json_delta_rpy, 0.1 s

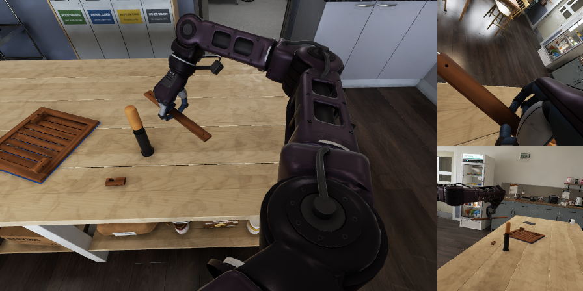R 450 -313 1017, 5 -4 -100, 7 100 -4, 11, tips 14 22 91, 15 55 91, 5 38 53, -8 36 47, -18 35 43. Base. Head -51 50. Camera 98 -63 1391, 41 -50 -77, -77 -63 0

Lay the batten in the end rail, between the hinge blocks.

{"arm": {"position": {"x": 0.1, "y": -0.4, "z": -0.2}, "grip": 0.00}, "base": {"forward": 18.7, "left": 24.2, "turn_left": -1.4}}
